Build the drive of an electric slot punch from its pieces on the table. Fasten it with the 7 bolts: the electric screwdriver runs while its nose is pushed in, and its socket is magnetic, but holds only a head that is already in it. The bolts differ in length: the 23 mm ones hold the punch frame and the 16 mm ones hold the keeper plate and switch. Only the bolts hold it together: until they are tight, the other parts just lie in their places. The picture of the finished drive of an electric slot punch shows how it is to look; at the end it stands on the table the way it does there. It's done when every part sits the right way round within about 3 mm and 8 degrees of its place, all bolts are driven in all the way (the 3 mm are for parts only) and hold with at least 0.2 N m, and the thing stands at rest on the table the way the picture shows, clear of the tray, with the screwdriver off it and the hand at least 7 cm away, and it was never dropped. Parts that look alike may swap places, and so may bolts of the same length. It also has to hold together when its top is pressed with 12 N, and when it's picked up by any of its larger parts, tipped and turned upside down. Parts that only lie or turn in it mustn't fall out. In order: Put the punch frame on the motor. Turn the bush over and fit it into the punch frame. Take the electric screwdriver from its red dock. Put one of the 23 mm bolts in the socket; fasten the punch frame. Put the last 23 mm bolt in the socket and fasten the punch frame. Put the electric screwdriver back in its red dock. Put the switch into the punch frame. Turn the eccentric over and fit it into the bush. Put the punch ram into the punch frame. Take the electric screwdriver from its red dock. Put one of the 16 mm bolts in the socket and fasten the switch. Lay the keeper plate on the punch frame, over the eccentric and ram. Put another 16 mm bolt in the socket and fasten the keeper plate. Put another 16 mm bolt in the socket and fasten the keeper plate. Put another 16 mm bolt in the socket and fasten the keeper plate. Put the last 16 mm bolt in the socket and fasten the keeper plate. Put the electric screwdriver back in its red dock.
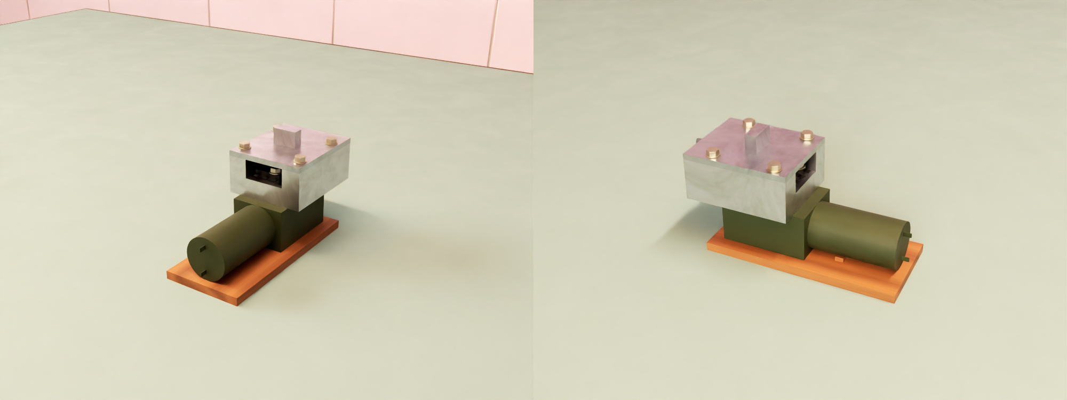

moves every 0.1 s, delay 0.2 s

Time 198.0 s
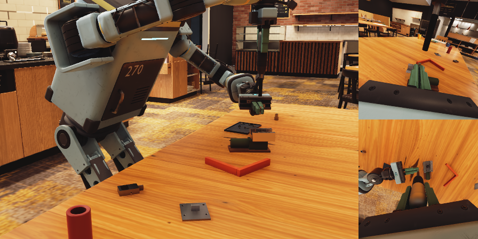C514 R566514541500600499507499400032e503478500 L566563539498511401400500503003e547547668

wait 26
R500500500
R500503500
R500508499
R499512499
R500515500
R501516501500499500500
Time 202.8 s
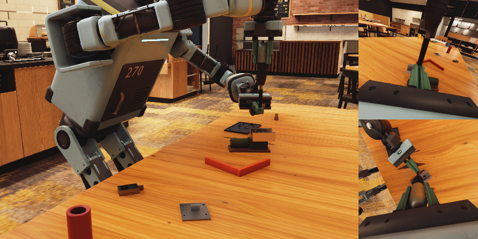C514 R566524540501600499581499441032e504484497 L566563539497511401400500503003e548547668

R499501500500544501500e499497500
R499499499500538501500 Le501500500
R500499499500526501500e500497501
R500501500500514501500 Le502501501
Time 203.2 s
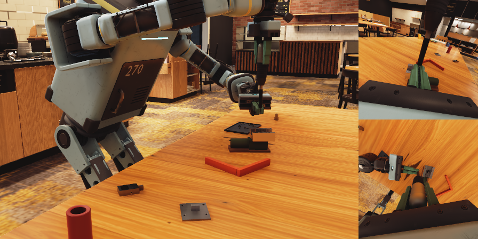C514 R566523540501600499527499404032e503483497 L566562539497511401400501503003e547547668

R500497500500506500500e499496502
L499503501500500501500e502502501
Re500495501
hold
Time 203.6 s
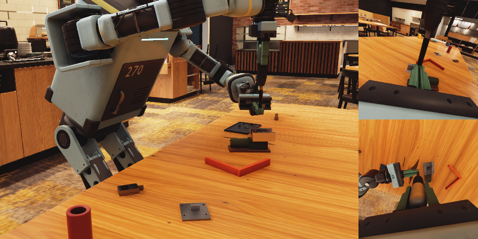C514 R566525540500600500507500400032e503482497 L566564539497512401400500503003e549547668

hold
R500498500499500501500
R499499500
hold
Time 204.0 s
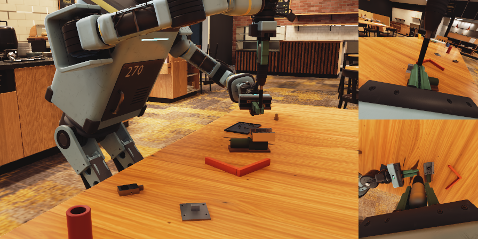C514 R566524540501600500507500400032e503482497 L567563539497511401400500503003e548547668

L500500500
hold
hold
hold
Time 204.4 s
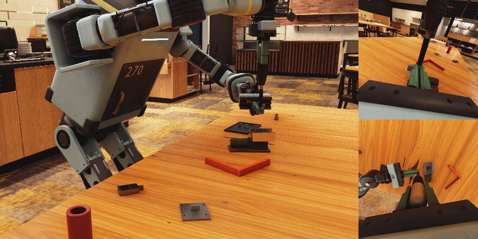C514 R566524540500600500507500400032e503482497 L566563539497511401400500503003e548547668

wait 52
L500500500500500500540
L500500500500500500540
L500500500500500500540
L500500500500500500540
L499500500500500500540
L499500500500500500540
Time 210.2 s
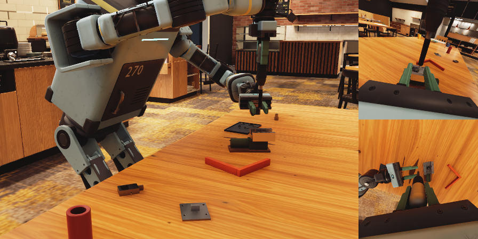C514 R566524540500600499507499400032e504482497 L567563539497511401400500503037e548547668

L500500500500500500526
hold
hold
L499500500
